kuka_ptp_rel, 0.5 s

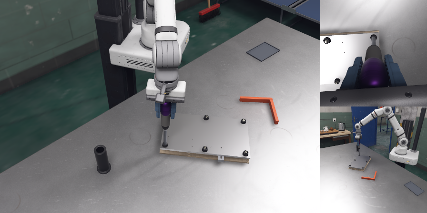R joints 69 28 97 0 55 9, 259 -511 953, 0 -1 -100, -98 -21 0, 34. Torso joints 455. Base. Camera 449 -1152 1651, -22 67 -71, 95 31 0

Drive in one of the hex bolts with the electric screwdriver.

PTP_REL {A1 0.00, A2 0.05, A3 0.04, A4 0.00, A5 -0.09, A6 0.00}
GRIP(0.4)
